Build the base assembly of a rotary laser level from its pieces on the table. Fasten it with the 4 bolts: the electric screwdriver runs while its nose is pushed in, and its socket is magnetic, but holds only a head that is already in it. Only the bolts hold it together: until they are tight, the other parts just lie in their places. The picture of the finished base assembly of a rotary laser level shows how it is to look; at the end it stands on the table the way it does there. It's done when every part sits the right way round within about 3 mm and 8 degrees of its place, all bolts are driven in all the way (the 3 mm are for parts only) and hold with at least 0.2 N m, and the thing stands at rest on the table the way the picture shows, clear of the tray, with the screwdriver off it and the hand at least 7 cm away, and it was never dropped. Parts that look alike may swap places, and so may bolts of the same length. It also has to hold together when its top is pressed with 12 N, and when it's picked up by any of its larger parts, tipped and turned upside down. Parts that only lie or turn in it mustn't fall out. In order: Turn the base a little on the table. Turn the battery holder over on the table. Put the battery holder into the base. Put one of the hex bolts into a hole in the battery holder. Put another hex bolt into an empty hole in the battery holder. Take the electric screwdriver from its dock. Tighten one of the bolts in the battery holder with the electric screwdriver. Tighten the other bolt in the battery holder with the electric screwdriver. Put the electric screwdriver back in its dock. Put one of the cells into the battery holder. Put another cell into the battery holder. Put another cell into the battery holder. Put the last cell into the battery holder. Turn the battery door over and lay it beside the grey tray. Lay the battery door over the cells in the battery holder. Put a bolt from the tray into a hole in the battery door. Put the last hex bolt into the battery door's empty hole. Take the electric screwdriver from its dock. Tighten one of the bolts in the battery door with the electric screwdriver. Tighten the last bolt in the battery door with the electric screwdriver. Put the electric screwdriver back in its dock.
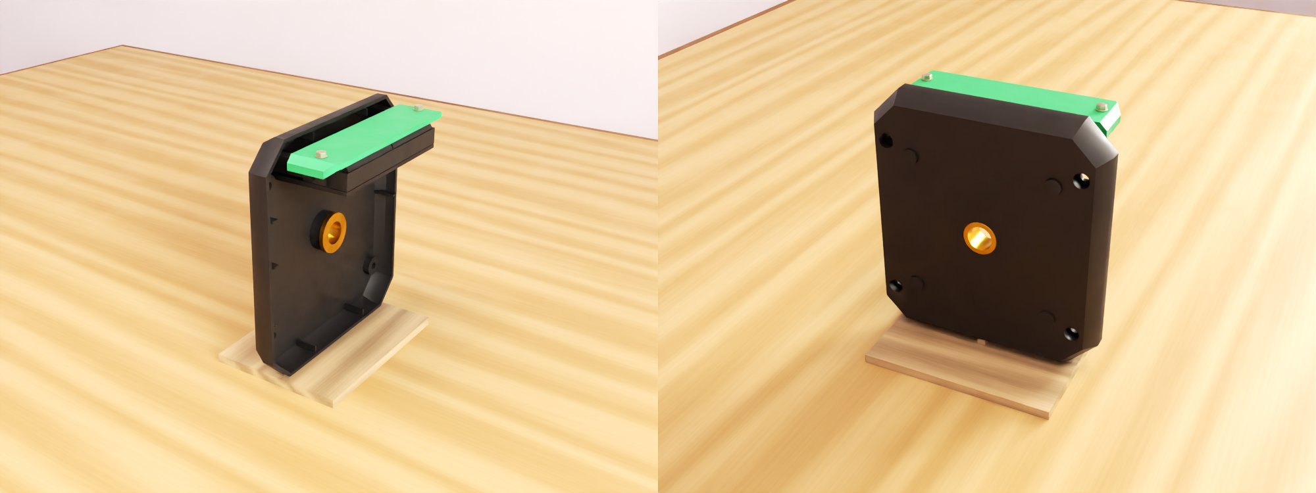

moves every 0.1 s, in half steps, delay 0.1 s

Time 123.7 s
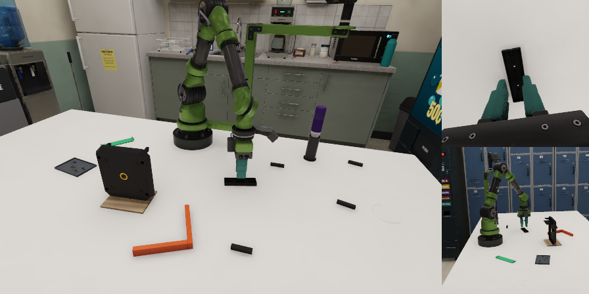C528 R520611416501600500503499400026e495496462

R500500500500500500497
hold
hold
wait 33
R499504502
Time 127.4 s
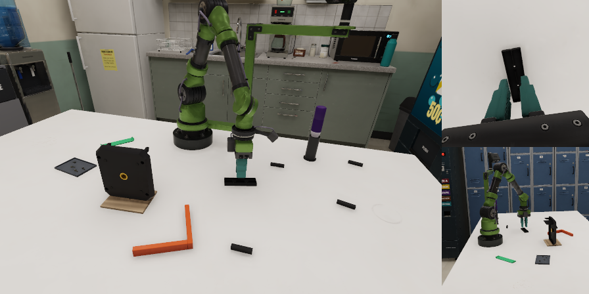C528 R520611416501600500503499400020e495496462

R498516506500502500500
R497524508
R500524507
R499520504
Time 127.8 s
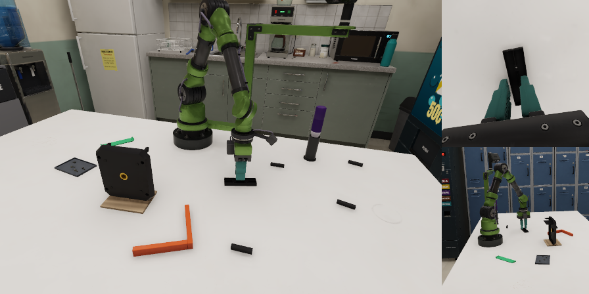C528 R520615417501600500502500400020e496497461

R501514503
R500510500
hold
hold
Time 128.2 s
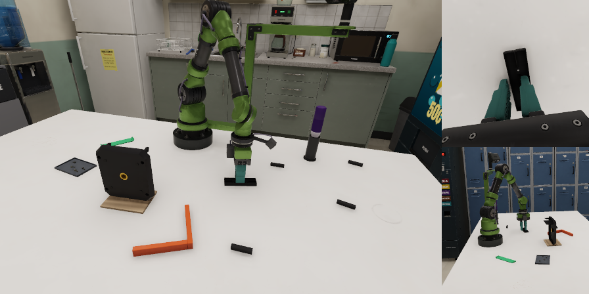C528 R520618418501600500502500400020e497498459

hold
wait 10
R502500501502502501495
hold
R500500500500500500500
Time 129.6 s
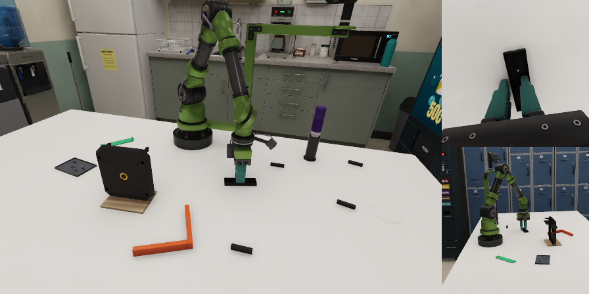C528 R520618418500600500502500400016e498498459

R500500500500500500495
hold
hold
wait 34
R497486498
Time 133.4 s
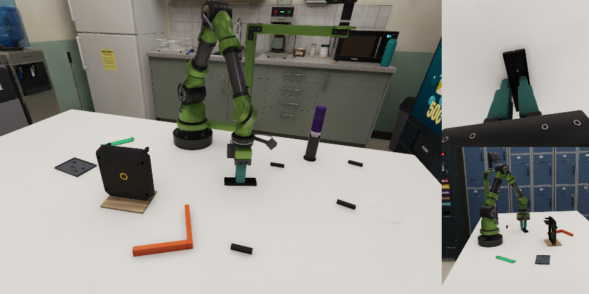C528 R520618418500600500502500400015e498498459

R493466496
R481444492
R463424490500502500500
R446414483500504500500
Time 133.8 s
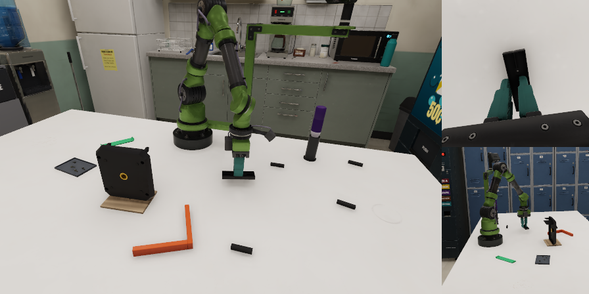C528 R517608416501600500502500400015e494495463

R436412476500506500500
R435412475500506500500
R435412478500506500500
R435414478502506501500
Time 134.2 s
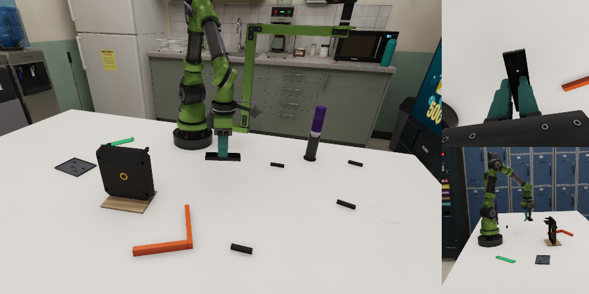C528 R502587411501600499497499400015e481489475

R431416477502506501500
R424422477500506500500
R417432480500506500500
R409448484500508500500
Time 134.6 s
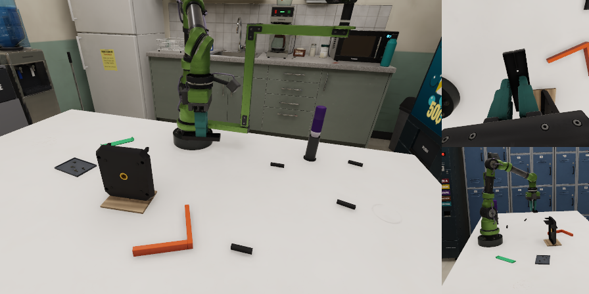C528 R488571407502600499493499400015e477488479

R401468489500508500500
R396488493500506500500
R394506496501506503500
R394516496501506503500
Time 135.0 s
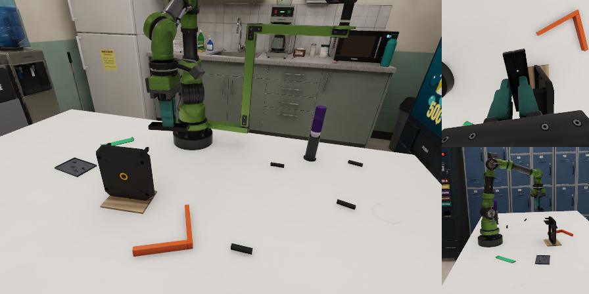C528 R463566405501600500487500401015e474488479

R396520497500506500500
R409524499
R427526497499504502500
R452528492
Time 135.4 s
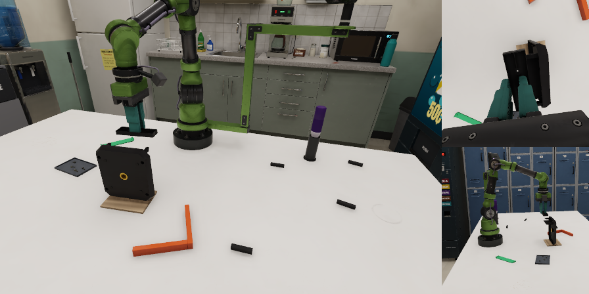C528 R443571404501600499483500401015e473490472

R477532487
R494524491
hold
R501500498
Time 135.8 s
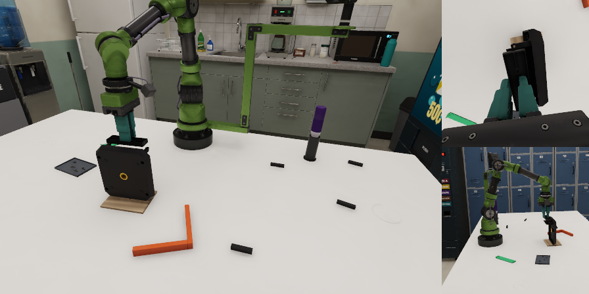C528 R440576402501600499483500401015e472491468

hold
hold
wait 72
R500504500501500496500
R499508497500500493500
